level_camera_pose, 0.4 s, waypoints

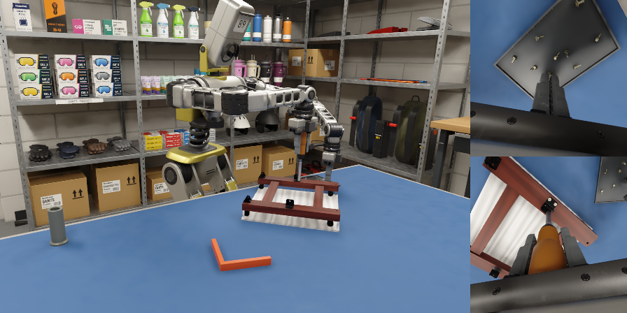R 254 323 1290, 0 100 1, 79 -1 61, 35. L 402 480 1427, -2 100 1, 43 1 90, 2. Base. Camera 507, 0 26 96, 100 -1 0
R564581573500600501579499561035 L600620607498600501543501590002 B500500500

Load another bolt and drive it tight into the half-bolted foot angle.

R564580572501600500579499561000 L590613605466594504518502598000
